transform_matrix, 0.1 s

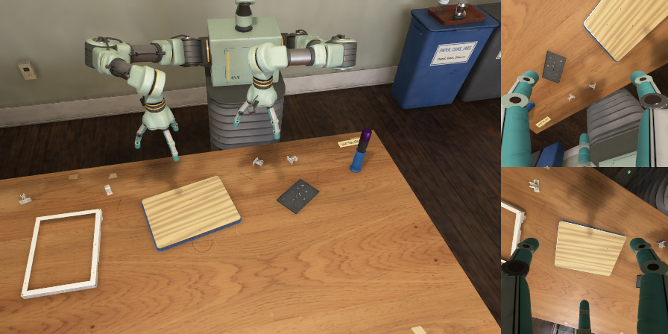R 466 -320 292, 0 0 -100, 1 100 0, 142, tips 0 -82 147, 71 41 147, -71 41 147. L 452 5 337, 0 0 -100, 0 -100 0, 142, tips 0 82 147, 71 -41 147, -71 -41 147. Base. Camera 1415 -179 1165, -67 11 -73, 14 99 2
right matrix: -1.000 0.006 -0.004 0.466 0.006 1.000 -0.002 -0.320 0.004 -0.002 -1.000 0.292; gripper: 0.142; thumb: 0.000 -0.082 0.147; index: 0.071 0.041 0.147; middle: -0.071 0.041 0.147
left matrix: 1.000 0.000 -0.003 0.452 0.000 -1.000 -0.002 0.005 -0.003 0.002 -1.000 0.337; gripper: 0.142; thumb: 0.000 0.082 0.147; index: 0.071 -0.041 0.147; middle: -0.071 -0.041 0.147
base: 0.000 0.000 0.000

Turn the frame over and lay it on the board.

right matrix: -1.000 0.006 -0.004 0.466 0.006 1.000 0.002 -0.323 0.004 0.002 -1.000 0.291
left matrix: 1.000 0.000 -0.003 0.452 0.000 -1.000 0.001 0.002 -0.003 -0.001 -1.000 0.337
base: -0.003 -0.039 -0.008
